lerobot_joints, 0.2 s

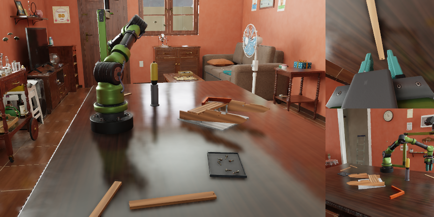R joints -56 52 56 86 -68 79 47, -12 487 73, 0 0 -100, 78 -62 0, 36. Camera 73 -1130 382, 11 96 -27, 99 -12 -2
{"j1.pos": -56.4, "j2.pos": 52.1, "j3.pos": 56.4, "j4.pos": 86.0, "j5.pos": -68.0, "j6.pos": 79.0, "j7.pos": 47.4, "grip.pos": 38}

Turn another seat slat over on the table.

{"j1.pos": -56.4, "j2.pos": 52.1, "j3.pos": 56.4, "j4.pos": 88.8, "j5.pos": -68.1, "j6.pos": 76.6, "j7.pos": 50.5, "grip.pos": 38}
